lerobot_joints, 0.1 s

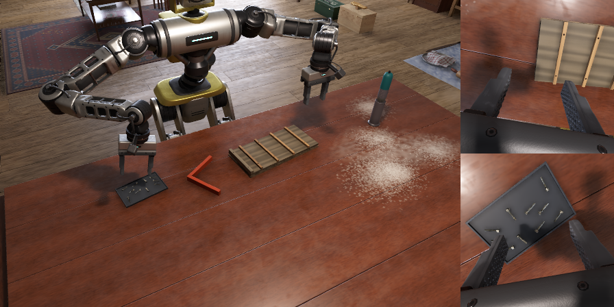R joints 34 69 -45 127 60 -101 59, 339 -337 82, 4 -22 -97, -20 -96 21, 74. L joints 54 71 -44 121 86 -106 44, 360 320 182, 0 0 -100, 0 -100 0, 60. Torso joints 375. Base. Camera 1241 -427 880, -69 32 -65, 43 90 -1
{"right_j1.pos": 33.9, "right_j2.pos": 69.4, "right_j3.pos": -45.3, "right_j4.pos": 126.6, "right_j5.pos": 60.1, "right_j6.pos": -100.9, "right_j7.pos": 59.4, "right_grip.pos": 67, "left_j1.pos": 53.8, "left_j2.pos": 71.0, "left_j3.pos": -43.8, "left_j4.pos": 120.5, "left_j5.pos": 85.9, "left_j6.pos": -105.6, "left_j7.pos": 44.4, "left_grip.pos": 55, "t1.pos": 375.0, "forward.pos": 0.0, "left.pos": 0.0, "turn_left.pos": 0.0}

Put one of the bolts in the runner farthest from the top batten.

{"right_j1.pos": 32.2, "right_j2.pos": 65.8, "right_j3.pos": -46.6, "right_j4.pos": 127.6, "right_j5.pos": 50.2, "right_j6.pos": -104.9, "right_j7.pos": 78.6, "right_grip.pos": 31, "left_j1.pos": 53.8, "left_j2.pos": 71.1, "left_j3.pos": -43.8, "left_j4.pos": 120.5, "left_j5.pos": 85.9, "left_j6.pos": -105.6, "left_j7.pos": 44.4, "left_grip.pos": 55, "t1.pos": 375.0, "forward.pos": -0.2, "left.pos": 0.0, "turn_left.pos": 0.0}
